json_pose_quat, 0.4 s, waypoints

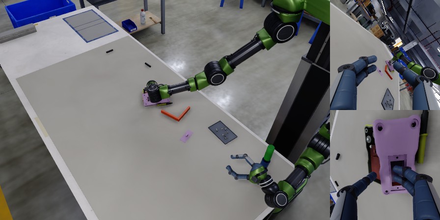R 522 -677 819, -27 -43 -86, 36 78 -51, 36, tips 0 -27 145, 12 26 146, -12 26 147. L 577 26 941, 40 -92 -1, -59 -26 76, 36, tips 0 27 146, 12 -26 147, -12 -26 146. Base. Camera 1222 373 1995, -42 -55 -73, -79 61 0
{"right": {"position": [0.522, -0.677, 0.819], "rotation": [0.087, -0.216, -0.939, 0.251], "gripper": 0.036, "thumb": [0.000, -0.027, 0.145], "index": [0.012, 0.026, 0.146], "middle": [-0.012, 0.026, 0.147]}, "left": {"position": [0.577, 0.026, 0.941], "rotation": [0.598, 0.703, -0.103, 0.372], "gripper": 0.036, "thumb": [0.000, 0.027, 0.146], "index": [0.012, -0.026, 0.147], "middle": [-0.012, -0.026, 0.146]}, "base": [0.000, 0.000, 0.000]}

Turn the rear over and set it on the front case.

{"right": {"position": [0.521, -0.681, 0.810], "rotation": [0.087, -0.212, -0.940, 0.252], "middle": [-0.012, 0.026, 0.146]}, "left": {"rotation": [0.598, 0.702, -0.103, 0.372], "middle": [-0.012, -0.025, 0.146]}}
